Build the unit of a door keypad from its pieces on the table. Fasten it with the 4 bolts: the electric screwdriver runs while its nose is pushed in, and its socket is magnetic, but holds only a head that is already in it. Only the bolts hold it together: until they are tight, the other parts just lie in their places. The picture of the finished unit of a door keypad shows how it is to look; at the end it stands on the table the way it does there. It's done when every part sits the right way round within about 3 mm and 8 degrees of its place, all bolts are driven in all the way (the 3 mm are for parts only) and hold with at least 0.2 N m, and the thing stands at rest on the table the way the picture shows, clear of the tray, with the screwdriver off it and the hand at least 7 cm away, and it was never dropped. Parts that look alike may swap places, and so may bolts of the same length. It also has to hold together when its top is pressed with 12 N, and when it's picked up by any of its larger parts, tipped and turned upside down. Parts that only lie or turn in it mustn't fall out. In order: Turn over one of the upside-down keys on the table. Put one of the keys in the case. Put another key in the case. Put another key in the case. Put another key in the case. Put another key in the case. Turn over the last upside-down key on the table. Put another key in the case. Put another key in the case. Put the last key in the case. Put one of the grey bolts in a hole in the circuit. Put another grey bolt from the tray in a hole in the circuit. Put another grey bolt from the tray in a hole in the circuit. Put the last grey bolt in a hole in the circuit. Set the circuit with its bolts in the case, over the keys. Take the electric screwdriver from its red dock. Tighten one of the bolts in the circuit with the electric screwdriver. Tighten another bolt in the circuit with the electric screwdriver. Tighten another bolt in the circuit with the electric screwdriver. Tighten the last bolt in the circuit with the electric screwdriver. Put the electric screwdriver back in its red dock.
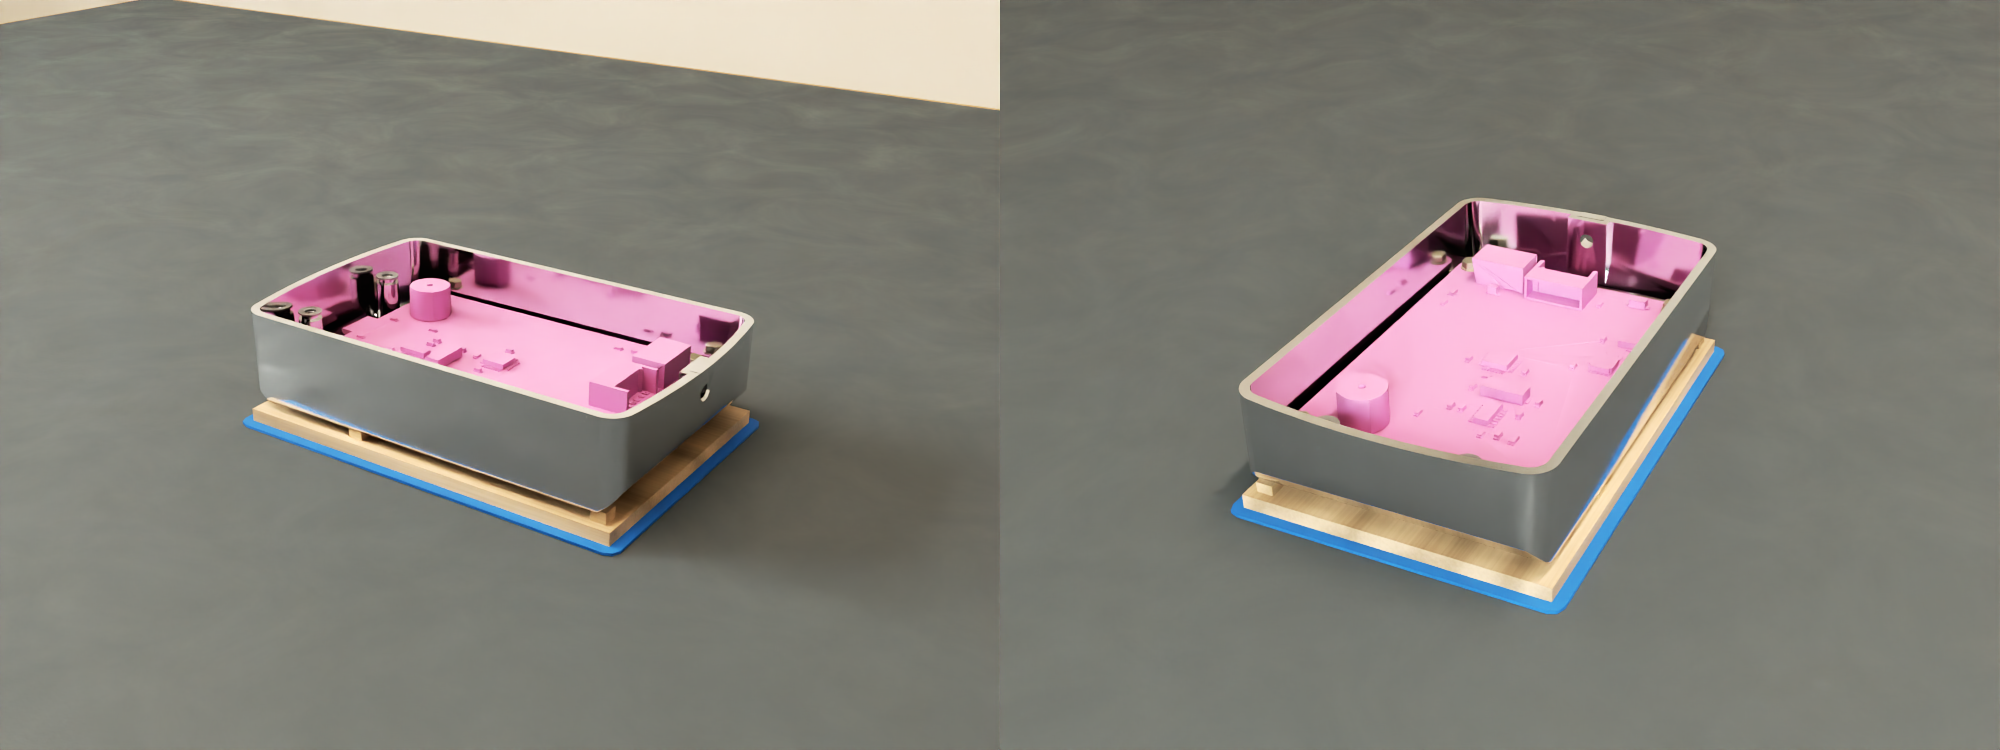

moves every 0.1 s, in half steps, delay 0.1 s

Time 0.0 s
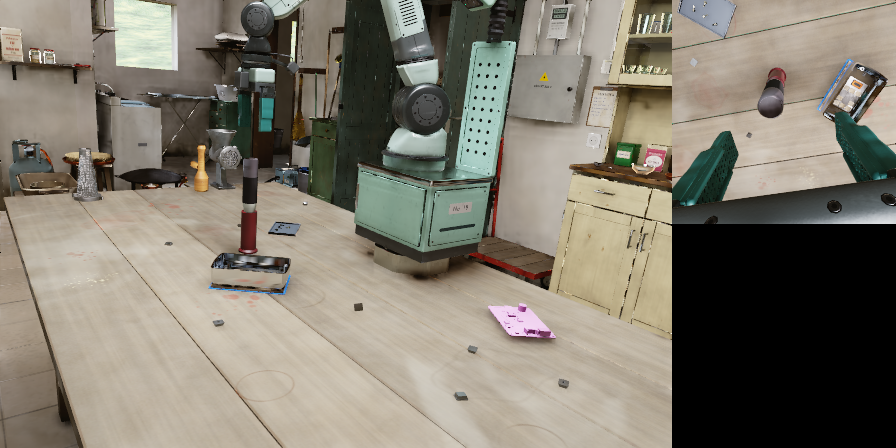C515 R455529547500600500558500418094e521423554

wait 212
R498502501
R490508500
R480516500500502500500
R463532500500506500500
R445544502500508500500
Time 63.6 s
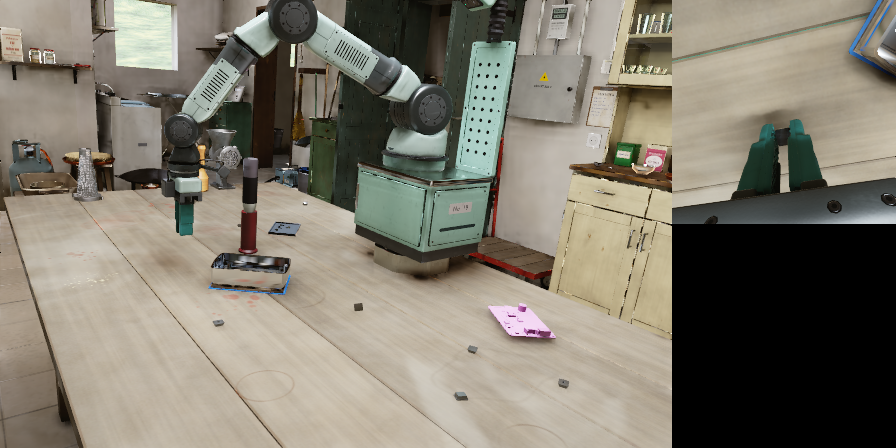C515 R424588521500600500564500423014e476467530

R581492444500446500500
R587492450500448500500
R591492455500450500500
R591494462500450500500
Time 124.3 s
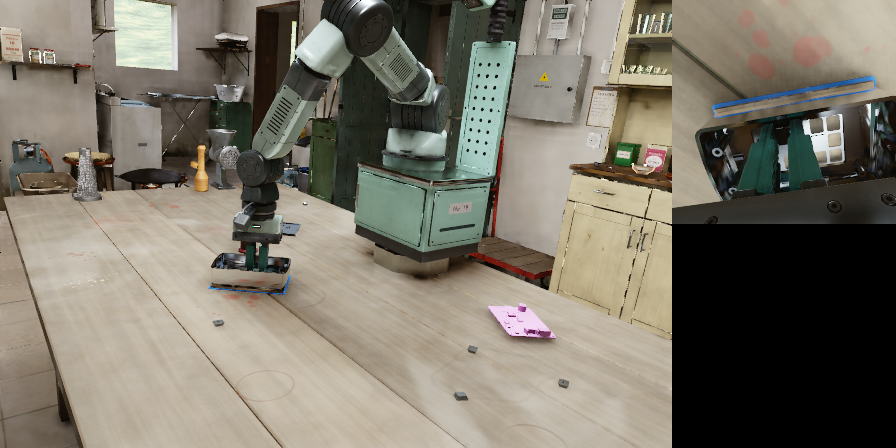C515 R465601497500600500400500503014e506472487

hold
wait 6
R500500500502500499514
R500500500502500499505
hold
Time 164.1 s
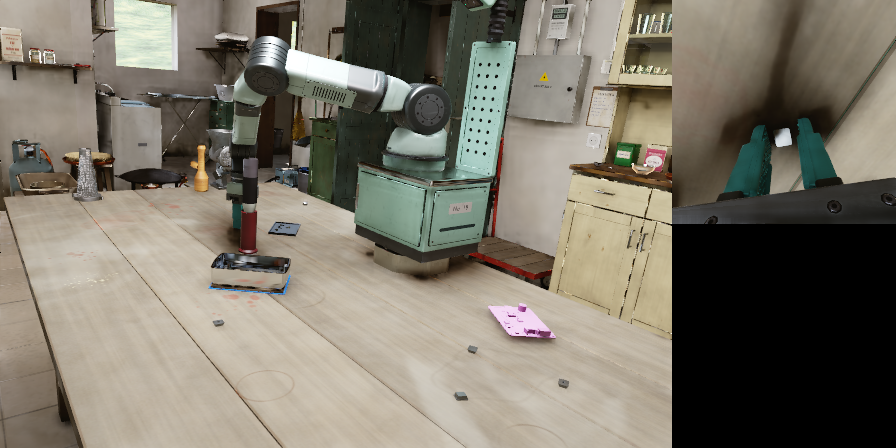C515 R439605603500600500531500595028e462493546

hold
hold
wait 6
R500500500500500500483
hold
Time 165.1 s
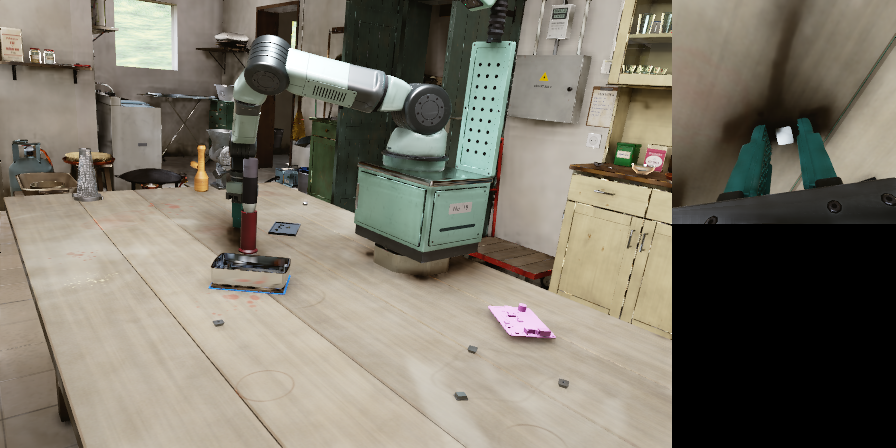C515 R439604603500600500532500595028e462493545

hold
hold
hold
hold
R500500500500500500496
R500500500500500500505
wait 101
R498490501
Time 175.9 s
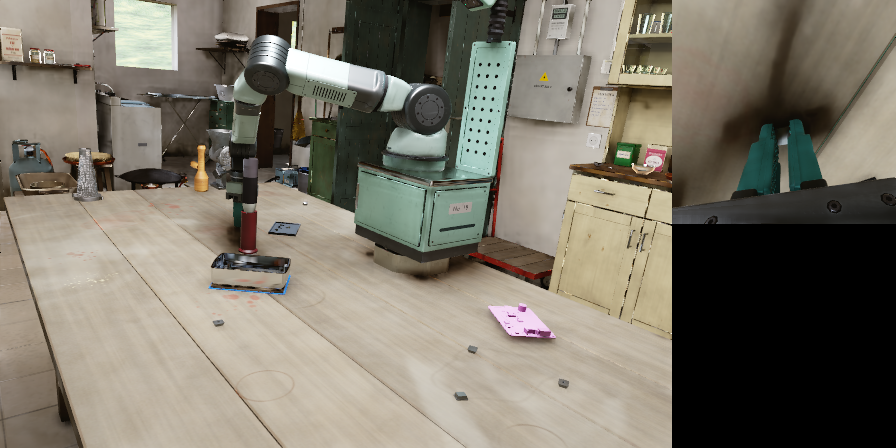C515 R439604603500600500532500595014e462493545

R498476501
R494456495500496500500
R484440484500492500500
R466444463500480500500
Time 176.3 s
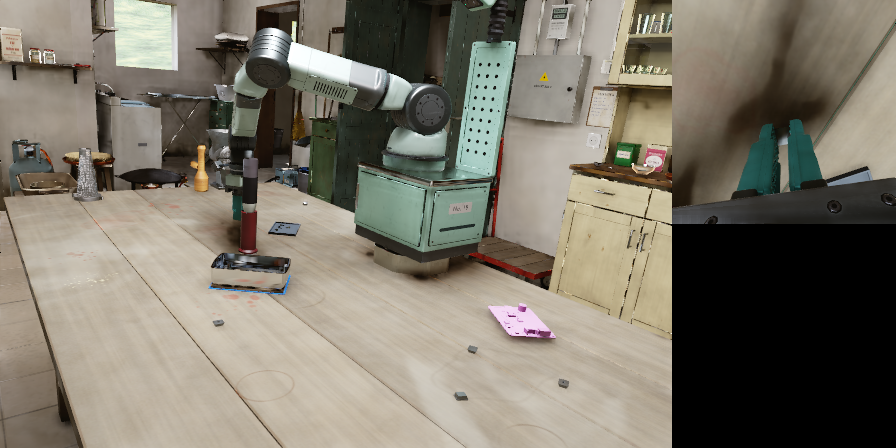C515 R436594601500600500527500596014e464487543

R448462441500468500500e513488456
R435480431500462500500
R429490425500458500500
R433494420500456500500
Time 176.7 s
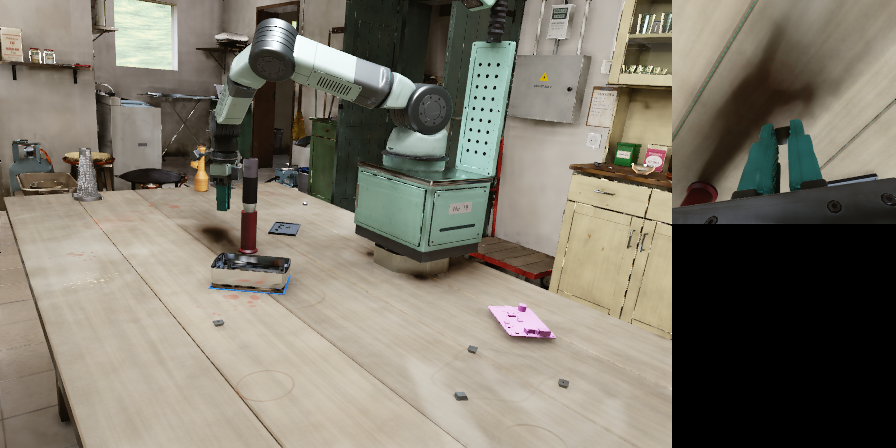C515 R425590588500600500503500600014e466486535

R443496413500456500500
R455496407500454500500
R469496402500452500500
R485494400498452501500e521494448
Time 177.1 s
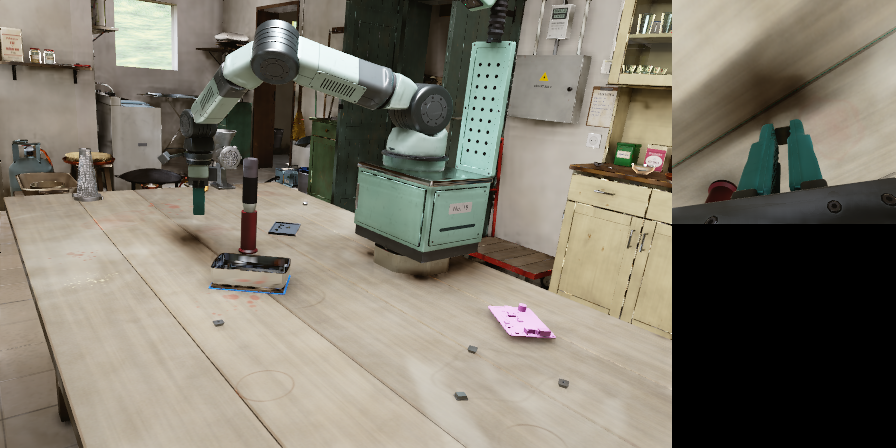C515 R415589569501600501469500595014e469486526

R497494396498452501500
R506494399500454500500
R515494398500454500500
R526494403500456500500
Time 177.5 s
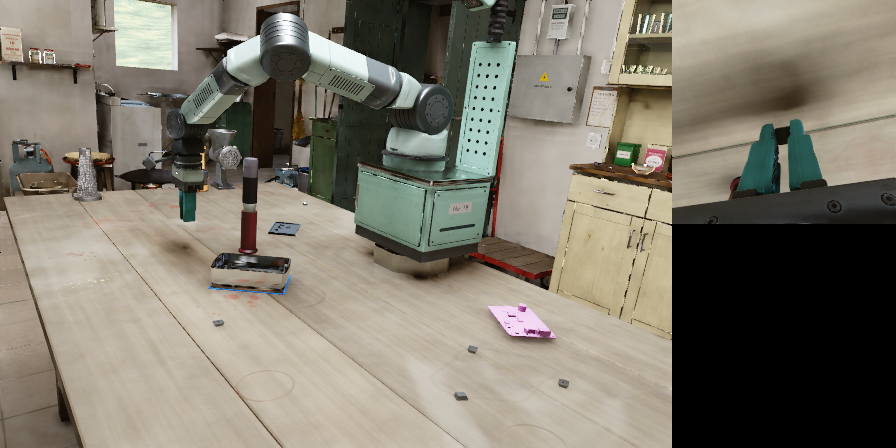C515 R415588547500600500438500579014e475483515

R536496400499454498500
R548494406500454500500
R560494412500454500500
R568492424500456500500e553464457
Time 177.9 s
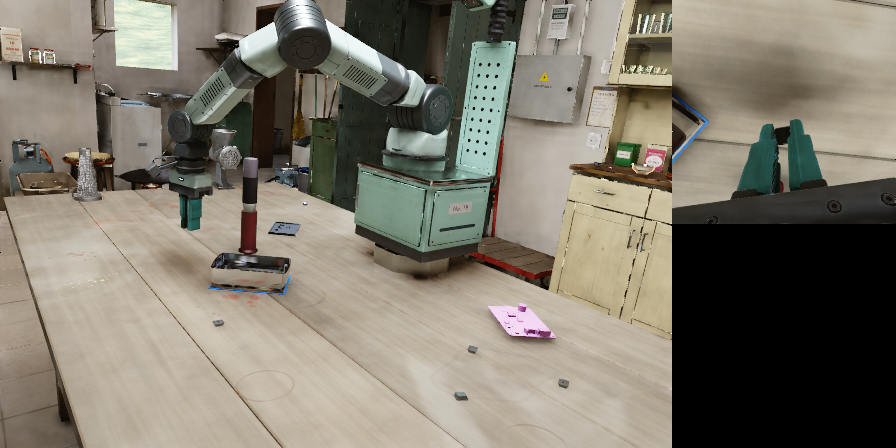C515 R425587527500600500415500553014e485476505

R575494434499458498500
R583494440499458498500
R587494453500462500500
R591498455500462500500
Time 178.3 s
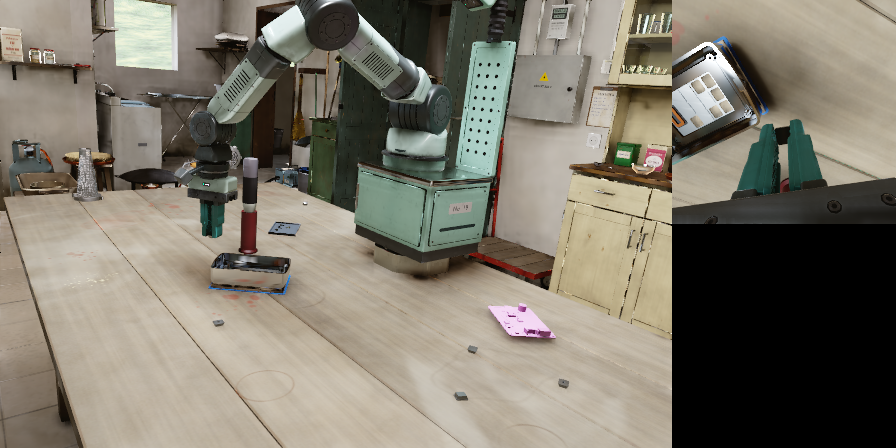C515 R445585513500600500402500522014e496467499

R592504453502462499500
R570528464502472499500
R541556478500484500500
R520562490499492498500
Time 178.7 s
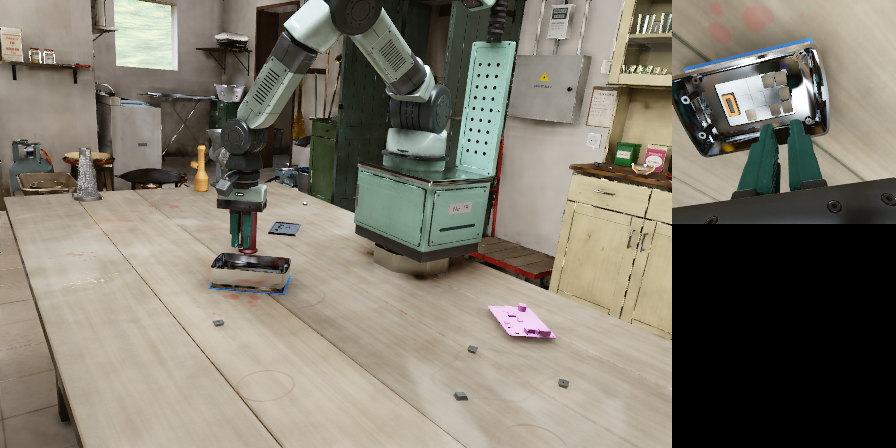C515 R457591506500600500400500504014e501464496

R506546498
R498524501
R498510501
hold
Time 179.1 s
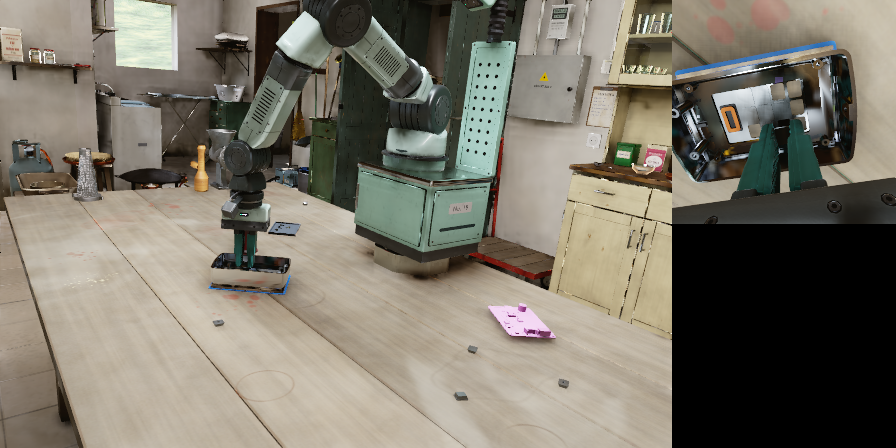C515 R458598506500600500400500503014e497469496

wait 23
R500502500
R500508500
R500514500
R502516499
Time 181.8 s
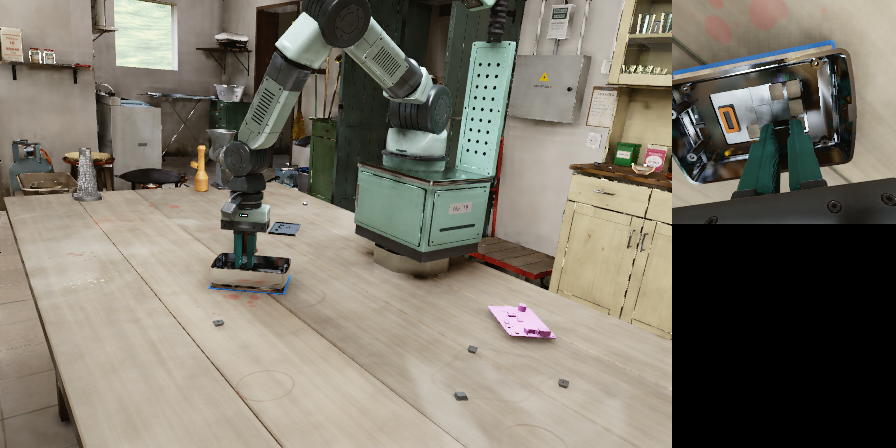C515 R458599506500600500400500503014e497470496

R502512499
hold
hold
hold
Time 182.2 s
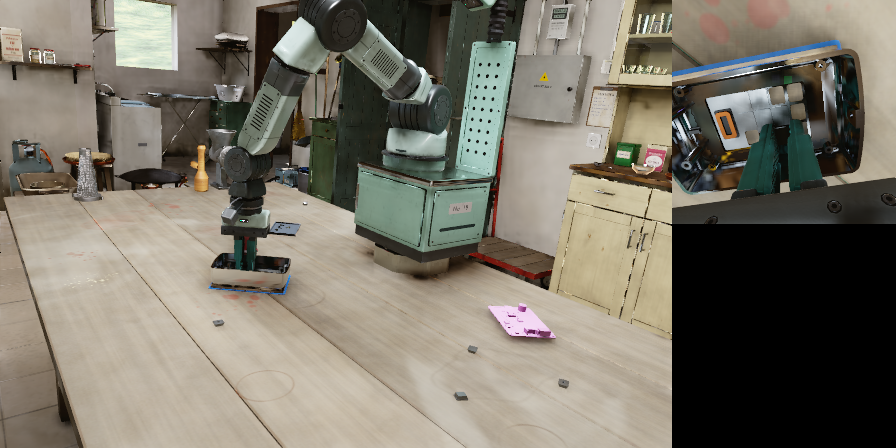C515 R458601506500600500400500503014e496471496

hold
hold
hold
hold
hold
hold
hold
R498500501
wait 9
R500500500500500500514
R500500500500500500505
hold
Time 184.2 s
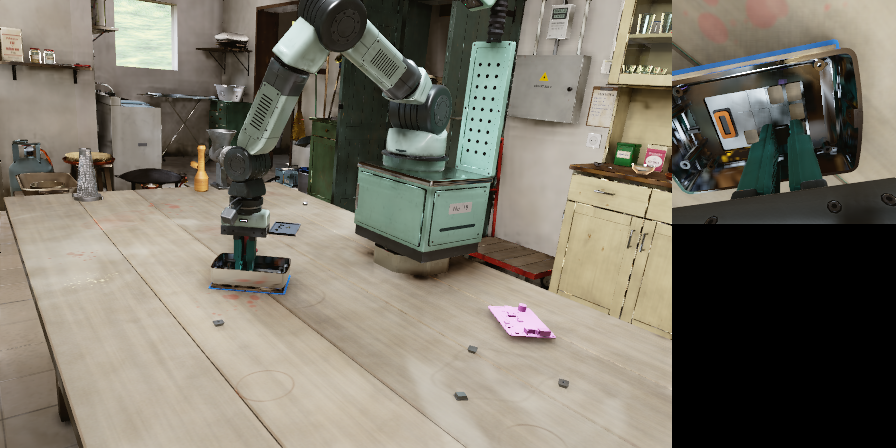C515 R458601506500600500400500503018e496471496

hold
hold
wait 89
R500494500
R500482500
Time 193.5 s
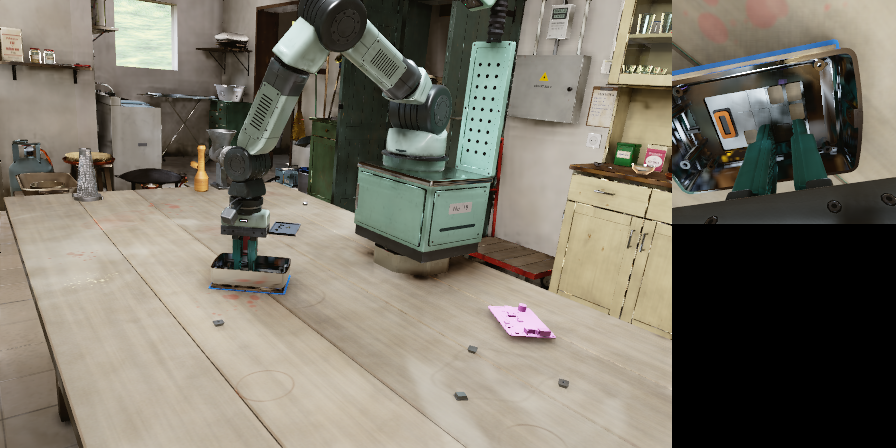C515 R458601506500600500400500503019e496470496

R500458500e528474495
R500434497
R500430476500488500503
R497454438500470500500
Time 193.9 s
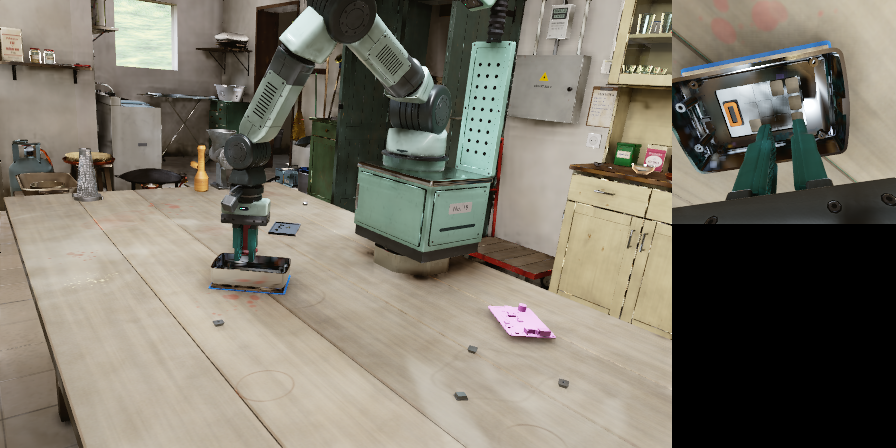C515 R458590506500600500400500503019e503463495

R494478406500456500507
R493494394500452500500
R493502391500450500503
R493508397500452500500
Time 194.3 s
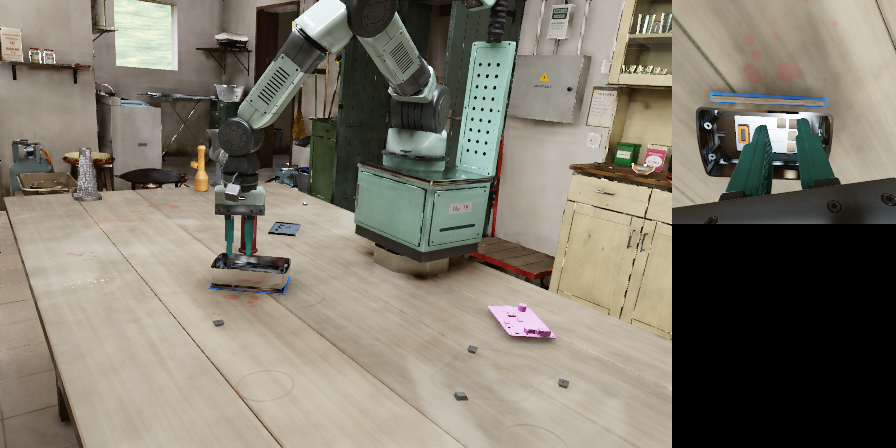C515 R456586486500600500404500471029e510466489

R493510394500450500504
R493512394500450500500
R496518399498452501503
R495526410498458501500
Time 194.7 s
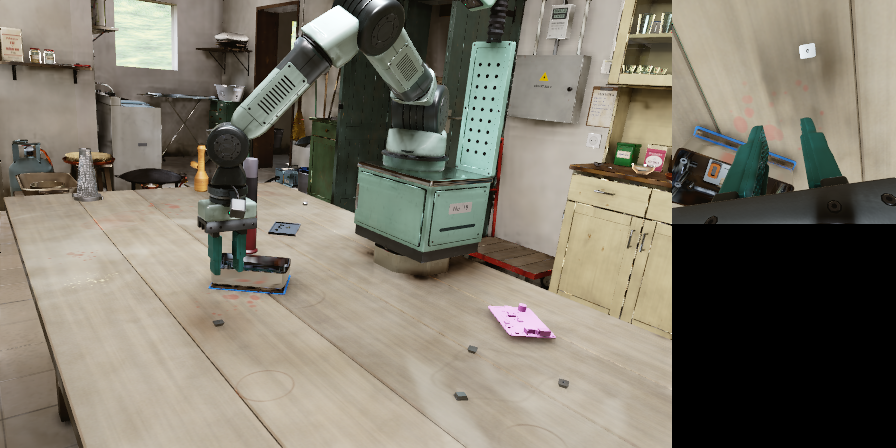C515 R455588464500600501421501439036e511475483

R497532434500468500500
R495530466500482500500
R496522488498492501500
R498510497
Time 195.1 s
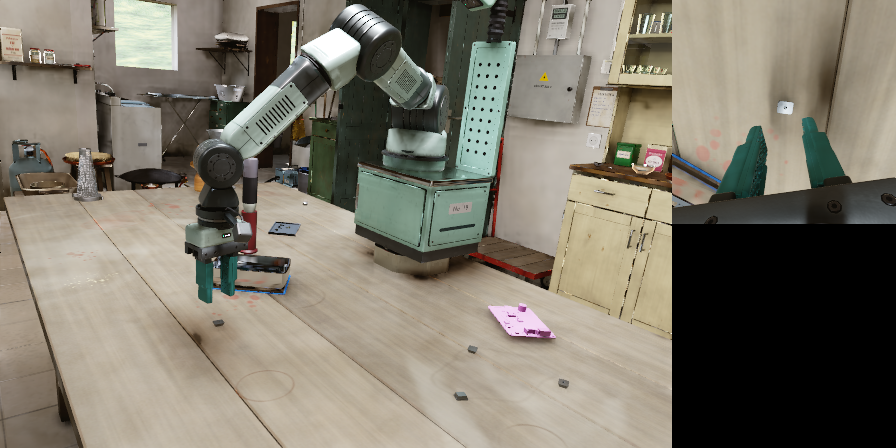C515 R454595452500600501435500424036e510484480

hold
hold
hold
hold
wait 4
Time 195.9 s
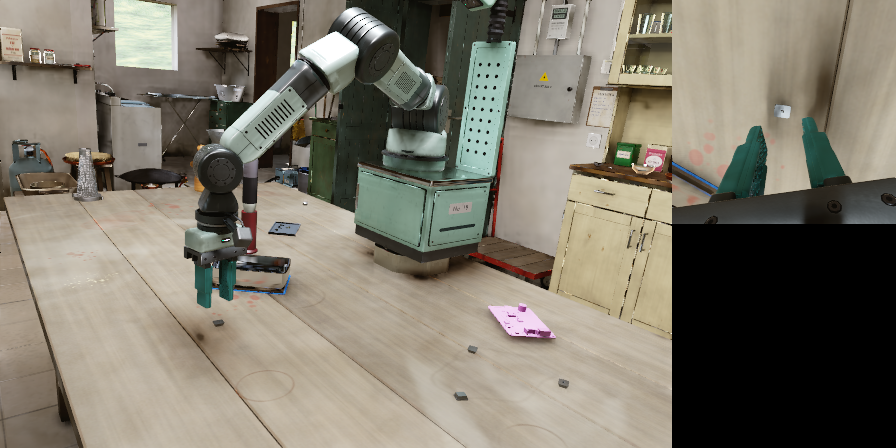C515 R454595452500600500435500424036e510484480

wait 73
R500500500500496500500
R502498499500490500500
R502500499500478500503
R502504499500462500500
R503508498500450500497
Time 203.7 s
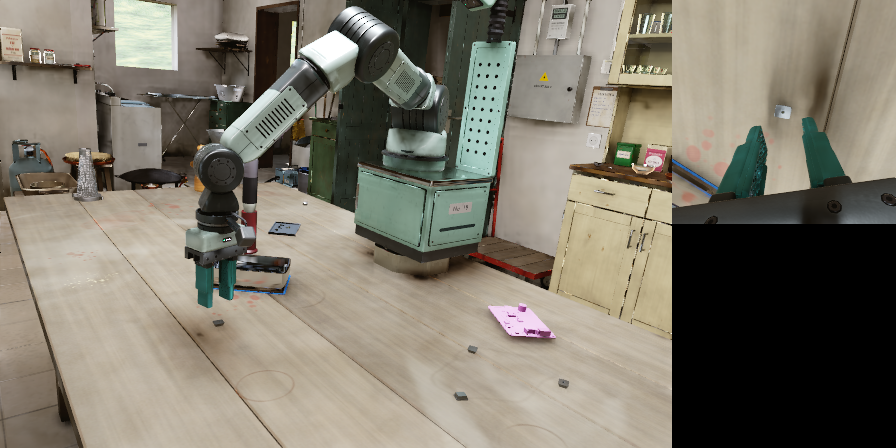C515 R454595452500600500444500417036e509483481

R505510496500442500500
R505512496500440500492e491504504
R502512496500438500500
R502512496500436500500
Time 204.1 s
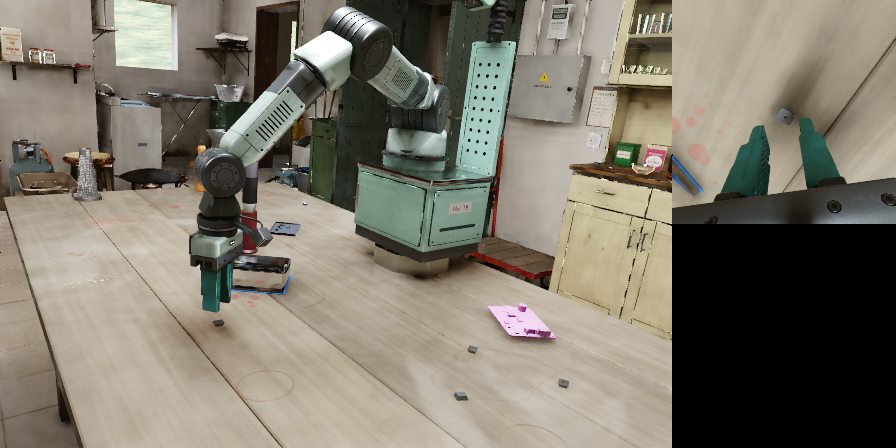C515 R455598451500600500490500400031e506483482

R502510499500438500500
R502510499500438500500
R503510498500438500500
R503516500500448500503
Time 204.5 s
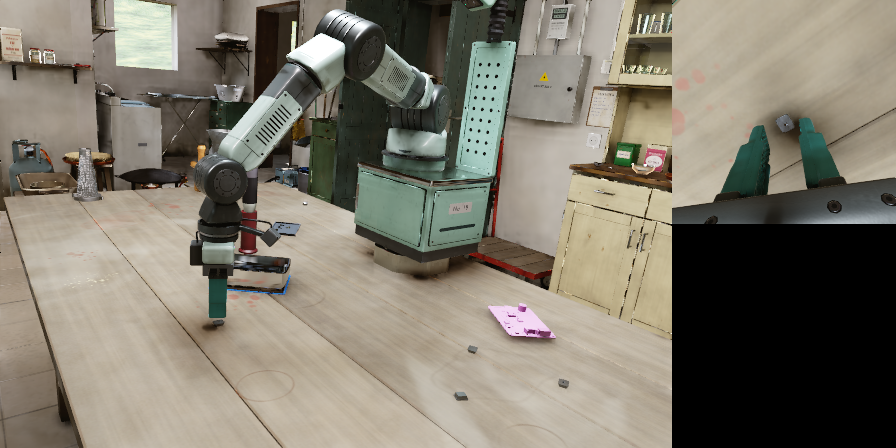C515 R455600451500600500530500405031e503484484

R502526499500466500500
R500528500500482500495
R500518500
R500508500
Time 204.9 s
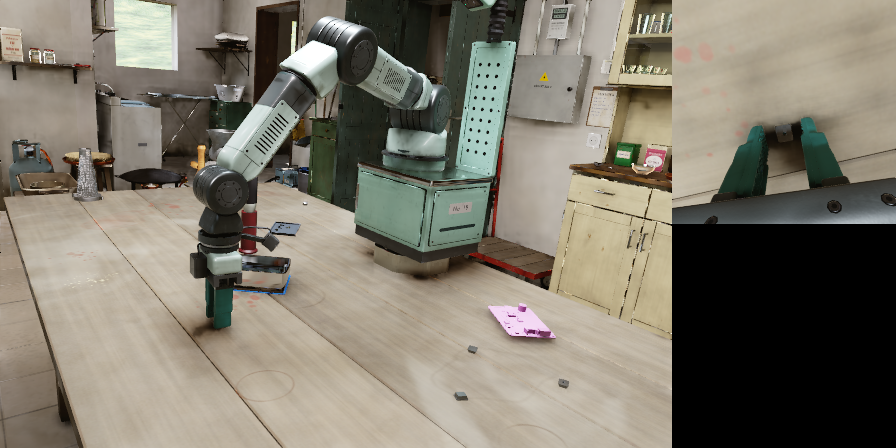C515 R456605451500600500551500414030e501487485

R502506499
hold
hold
hold
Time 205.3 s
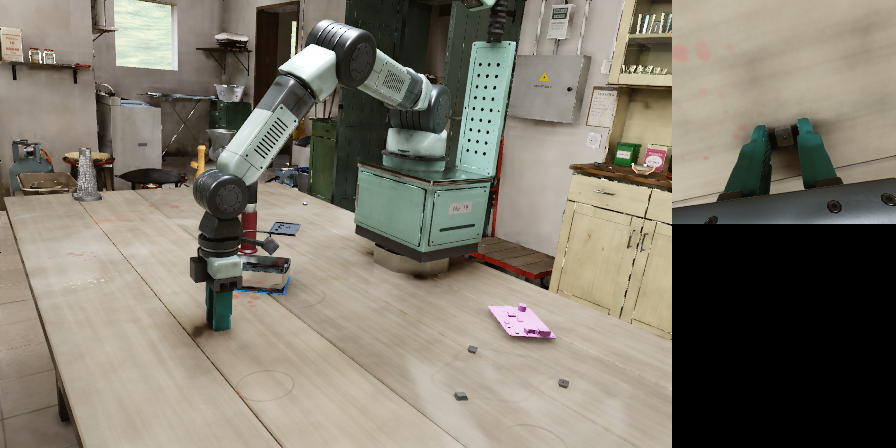C515 R456605451500600500551500414028e501487484

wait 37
R502500499
R502496499
R502494499500498500500
hold
hold
hold
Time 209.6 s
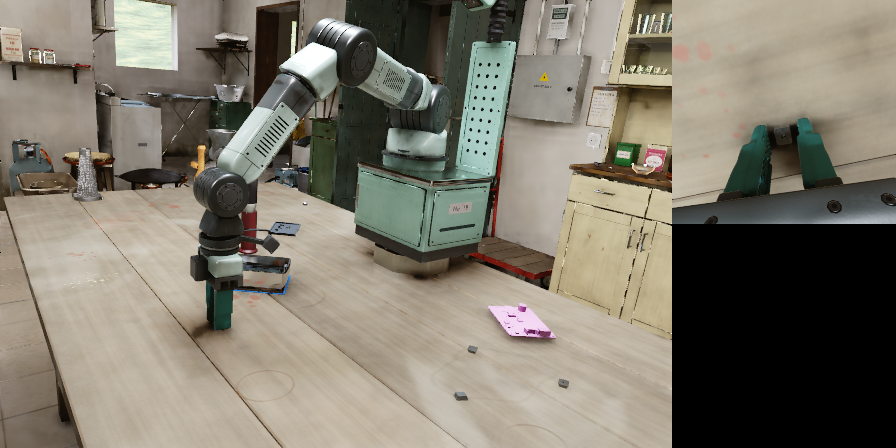C515 R456604450500600500552500414028e501487485

hold
hold
hold
hold
hold
R500500500500500500483
hold
hold
hold
hold
R500500500500500500496
R500500500500500500505
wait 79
R500494500
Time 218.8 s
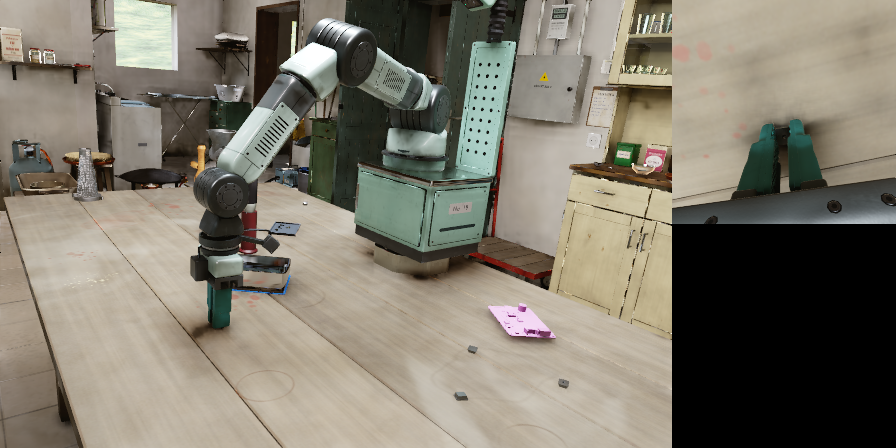C515 R456604450500600500552500414014e501487485

R500484500
R501466504500498500500
R502444513500494500500
R503436532500484500500
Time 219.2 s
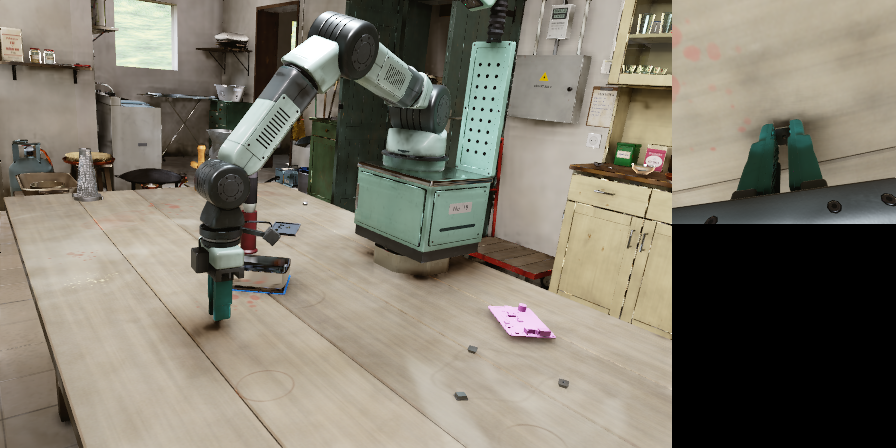C515 R456595452499600499555500416014e502480486

R508450563502468499500
R513468587502456499500
R514480598500450500500
R516486597502450499500
